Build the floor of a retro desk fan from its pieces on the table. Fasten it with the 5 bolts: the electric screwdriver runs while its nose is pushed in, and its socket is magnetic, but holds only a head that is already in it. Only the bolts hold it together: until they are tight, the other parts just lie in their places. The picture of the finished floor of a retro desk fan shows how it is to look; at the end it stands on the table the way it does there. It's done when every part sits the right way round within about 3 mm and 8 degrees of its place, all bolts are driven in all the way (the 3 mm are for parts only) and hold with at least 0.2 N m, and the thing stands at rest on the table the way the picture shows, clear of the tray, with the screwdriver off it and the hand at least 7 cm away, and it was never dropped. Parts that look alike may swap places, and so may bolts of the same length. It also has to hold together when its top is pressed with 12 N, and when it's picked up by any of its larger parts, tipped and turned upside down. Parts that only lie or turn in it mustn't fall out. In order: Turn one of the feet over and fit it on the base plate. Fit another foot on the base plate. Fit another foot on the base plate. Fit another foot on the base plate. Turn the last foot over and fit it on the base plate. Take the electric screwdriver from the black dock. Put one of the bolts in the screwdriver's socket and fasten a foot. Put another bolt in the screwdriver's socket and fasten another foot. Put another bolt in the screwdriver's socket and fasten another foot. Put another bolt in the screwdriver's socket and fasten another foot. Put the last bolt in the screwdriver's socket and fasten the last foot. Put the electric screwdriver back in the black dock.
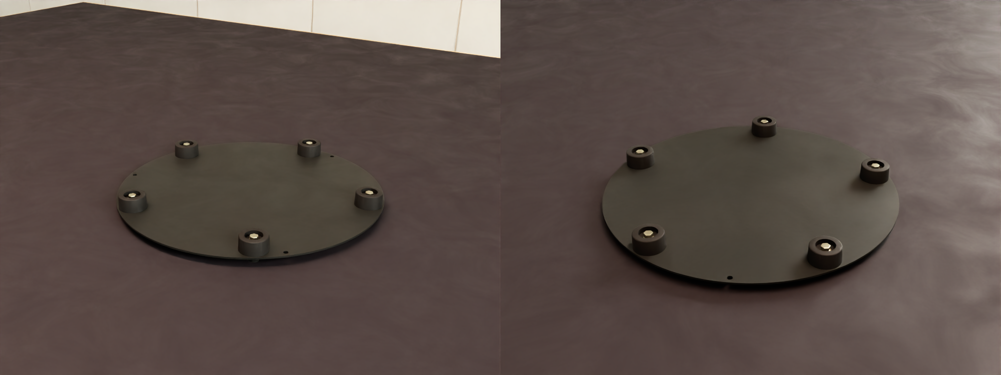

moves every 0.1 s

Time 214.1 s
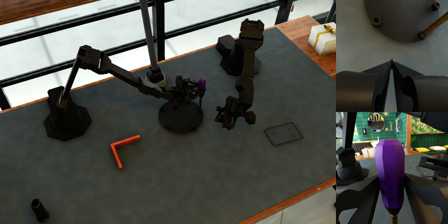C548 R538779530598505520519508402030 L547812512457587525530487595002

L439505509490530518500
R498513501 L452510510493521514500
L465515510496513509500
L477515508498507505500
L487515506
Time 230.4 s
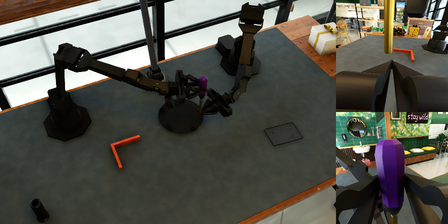C548 R533744497599508506506511401030 L528789503416519449449505586002

hold
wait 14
R499488505
R499489506
R499489507
R500490507
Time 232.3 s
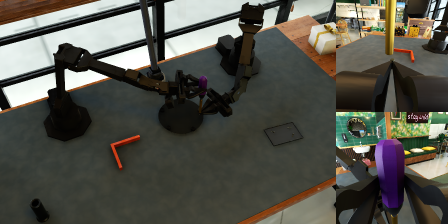C548 R533744497599508507506511401030 L528789503416519449449505586002

R500491507
R500491507
R500491507
R499491506
R499491505
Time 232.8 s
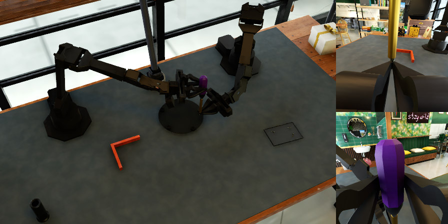C548 R534745499599508507506510401030 L528789503416519449449505586002

R499492504
R499492504
R499492504
R499492504
R499493504
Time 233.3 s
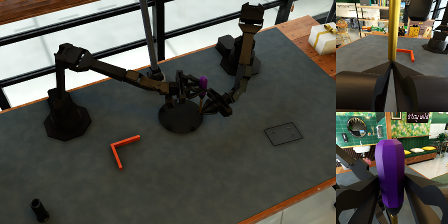C548 R534746498600508506505510401030 L528789503416520449449505586002

R499494504
R499495504
R499496503
R499497503
hold
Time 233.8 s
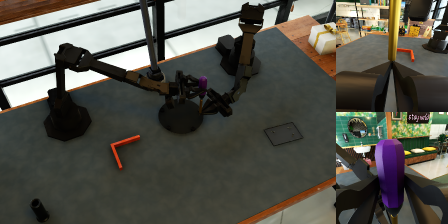C548 R533746499600507506506510401030 L529790504416520449449505586002

hold
hold
hold
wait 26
L498482499496500502514
R499492502
